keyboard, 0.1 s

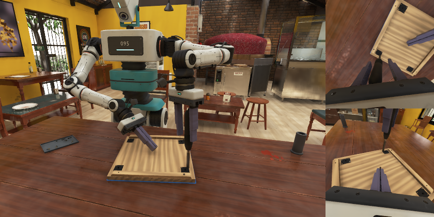R -38 395 674, 67 57 -46, -56 0 -83, 2. L 86 286 576, 7 100 -6, -55 9 83, 62. Base. Camera 440, 0 31 95, 100 -1 0

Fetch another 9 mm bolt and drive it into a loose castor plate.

R> x1
